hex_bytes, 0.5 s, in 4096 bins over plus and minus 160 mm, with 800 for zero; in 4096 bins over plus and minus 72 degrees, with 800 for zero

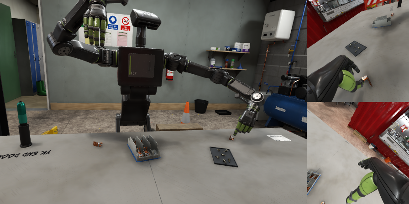R -191 -28 697, 0 100 0, 22 0 -98, 96, tips 15 -12 123, 21 106 124, 4 106 125, -13 107 122, -28 104 102. L 478 389 933, -27 95 15, 49 0 87, 13, tips 15 -27 124, 15 -67 126, 6 -43 74, -10 -40 66, -22 -39 59. Base. Camera 441, 2 25 97, 100 -6 0

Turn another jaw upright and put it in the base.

8008008008008008000008008008008008008008008008008008008008008008007F17F896A80B8057CEDC7800800800800800800800800800800800800800800800800800800
